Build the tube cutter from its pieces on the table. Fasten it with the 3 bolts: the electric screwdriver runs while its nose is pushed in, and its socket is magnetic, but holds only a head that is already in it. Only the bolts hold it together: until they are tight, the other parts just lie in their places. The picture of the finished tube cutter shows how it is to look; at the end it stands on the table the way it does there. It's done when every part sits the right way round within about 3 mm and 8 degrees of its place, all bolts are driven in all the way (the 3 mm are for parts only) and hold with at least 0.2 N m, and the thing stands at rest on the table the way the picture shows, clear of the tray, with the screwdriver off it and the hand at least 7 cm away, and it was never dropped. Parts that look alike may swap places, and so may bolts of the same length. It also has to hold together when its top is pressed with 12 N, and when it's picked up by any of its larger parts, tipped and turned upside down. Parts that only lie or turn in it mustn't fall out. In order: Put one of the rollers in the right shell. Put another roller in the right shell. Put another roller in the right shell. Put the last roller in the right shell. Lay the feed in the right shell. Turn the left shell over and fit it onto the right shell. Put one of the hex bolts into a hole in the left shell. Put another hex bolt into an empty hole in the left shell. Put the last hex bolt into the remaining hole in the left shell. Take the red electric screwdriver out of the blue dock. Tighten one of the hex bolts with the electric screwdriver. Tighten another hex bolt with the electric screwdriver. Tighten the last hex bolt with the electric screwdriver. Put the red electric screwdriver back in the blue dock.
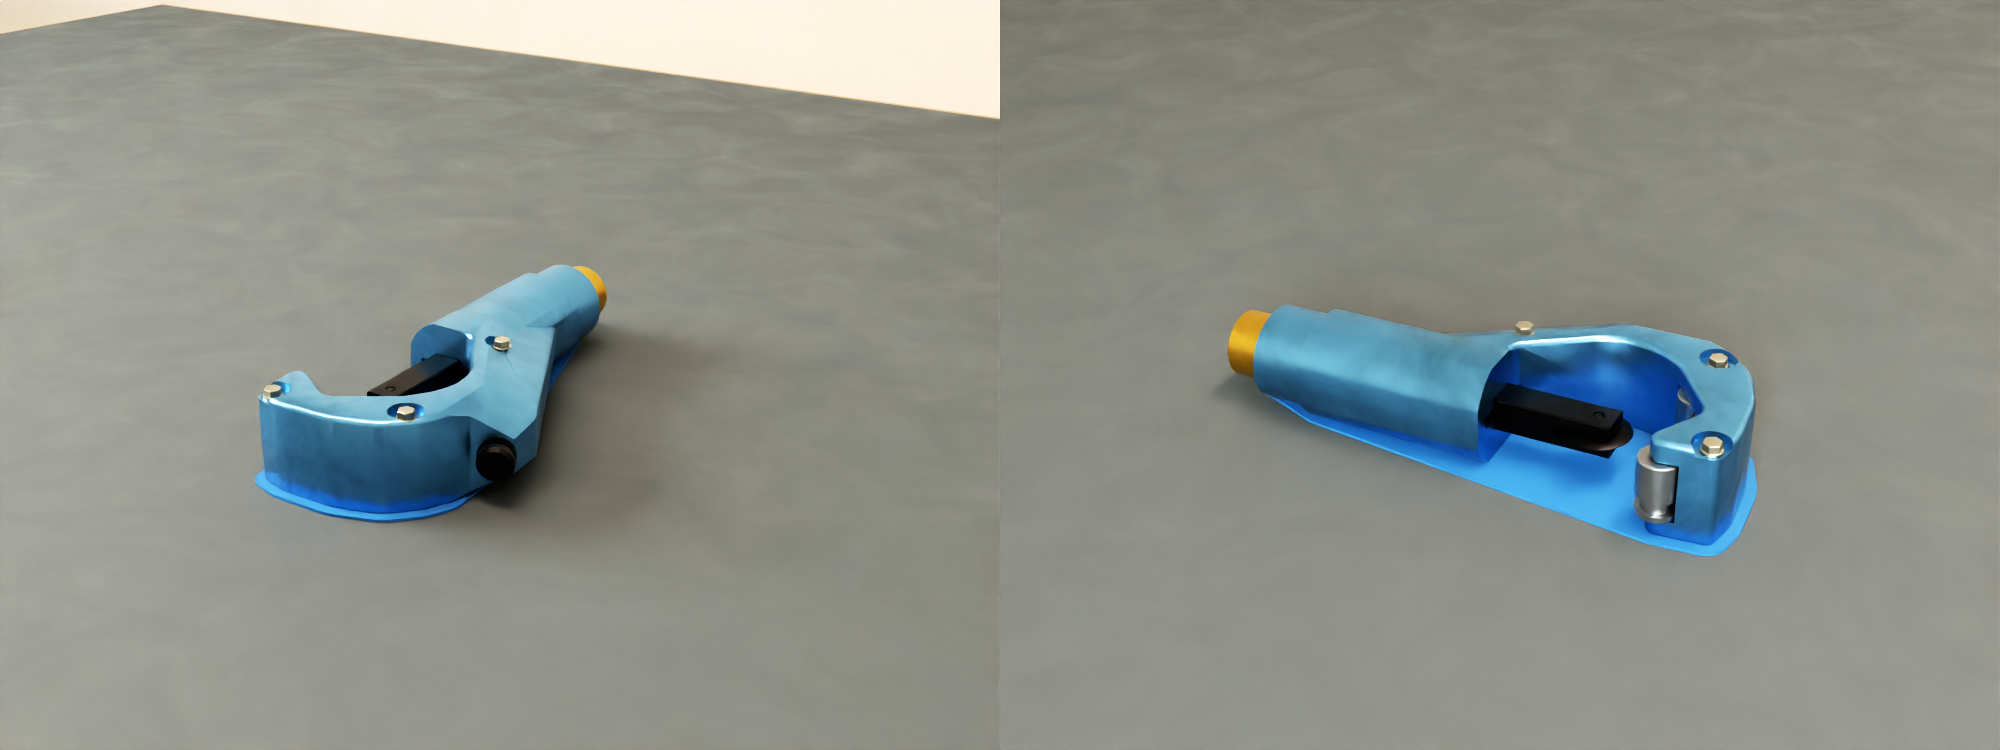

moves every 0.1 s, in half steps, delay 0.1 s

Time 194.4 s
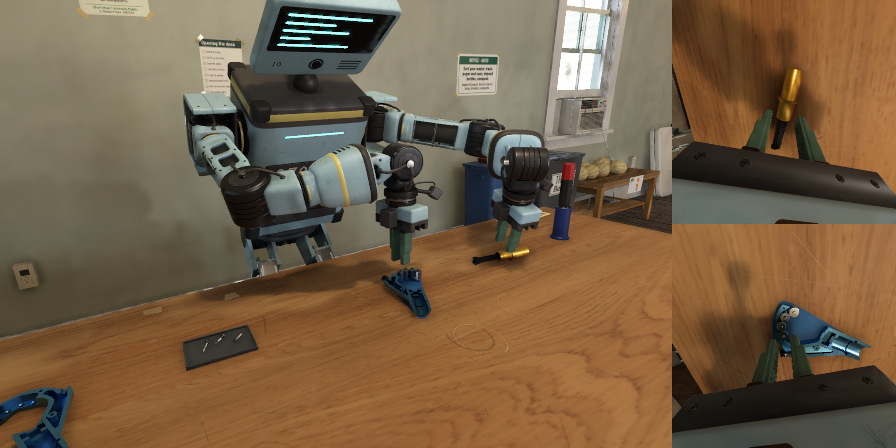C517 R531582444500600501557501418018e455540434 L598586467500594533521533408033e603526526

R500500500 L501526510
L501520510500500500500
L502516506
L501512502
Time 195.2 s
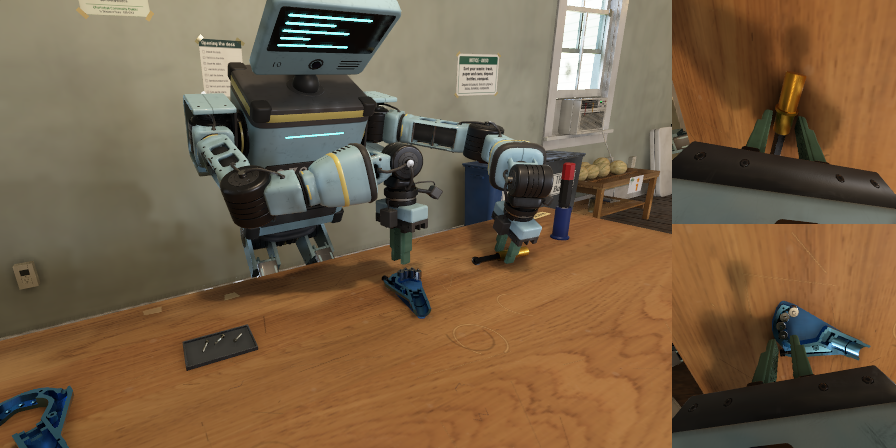C517 R531582444500600501557501418018e455540433 L599592470499593537521537409033e602528525

hold
hold
hold
hold
hold
hold
hold
hold
hold
hold
L500500500500500500467
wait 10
L500500500495500497500
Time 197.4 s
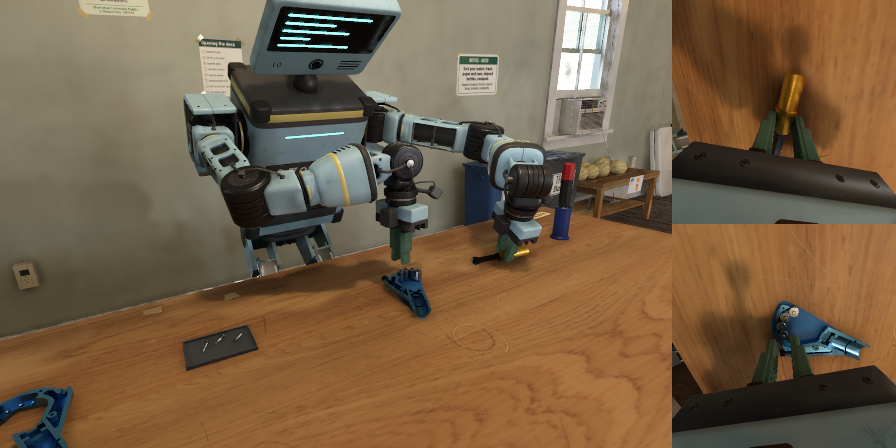C517 R531582444500600501557501418018e455540434 L599592470499593537521537409023e602528525

L500500500486500495500
L500502500474502495500
L501502498465502493500
L501504498458504491500
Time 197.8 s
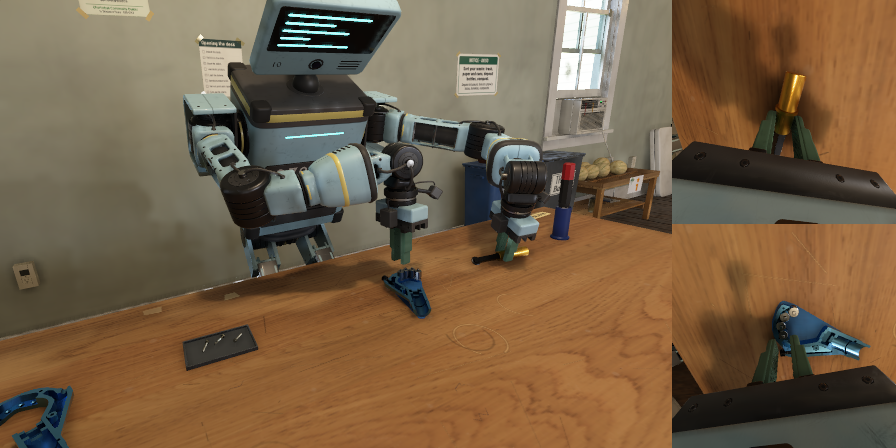C517 R531582444500600501557501418018e455540434 L599592470502596527521527406023e605528530

L501504498453504488500
L502504499453504488500
L500504500456504489500
L500502500458504491500
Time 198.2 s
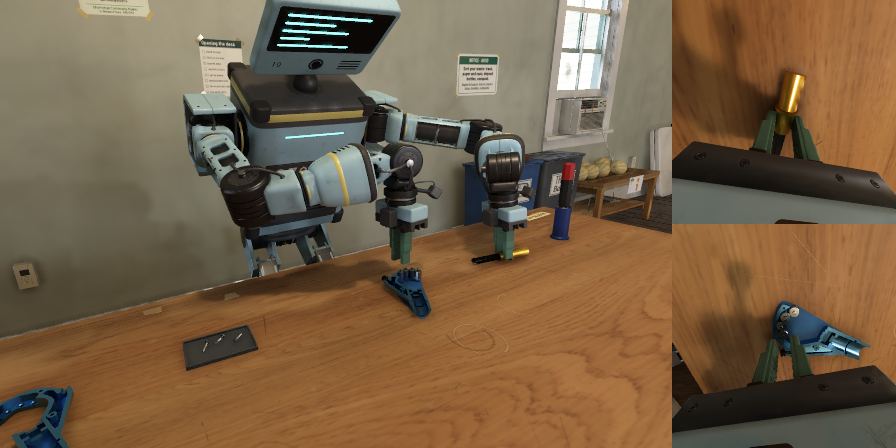C517 R531582444500600501557501418018e455540434 L599592469510599494519492402023e610527547

L499502498462504492500
L500502500474502495500
L500502500485502498500e501494525
L500502500494502500500
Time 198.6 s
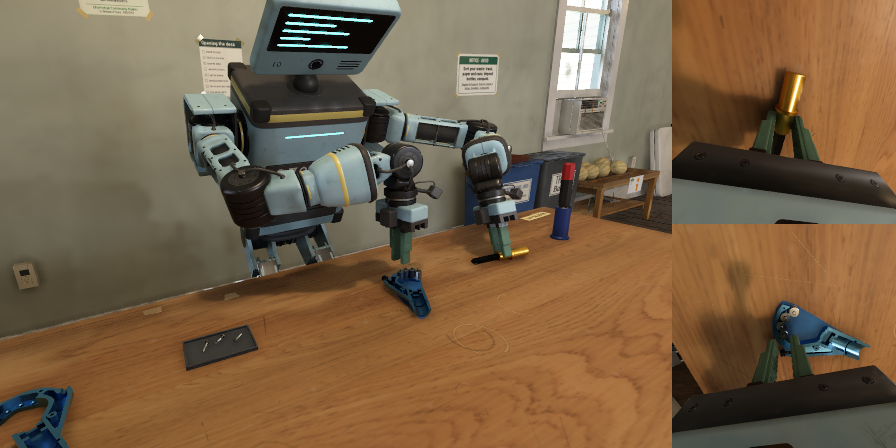C517 R531582444500600501557501418018e455540433 L599592469516593467516465408023e611528560

L500502500498500501515
L500502500500500500510
hold
hold
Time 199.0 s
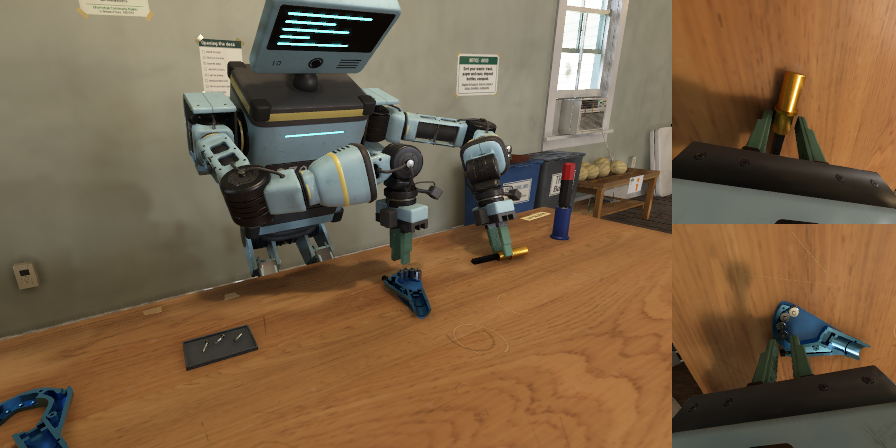C517 R531582444500600501557501418018e455539434 L599592469516592464515462409034e611527561

L500500500
L498500499504500501500
L495500497509500502500
L489500497515498502500
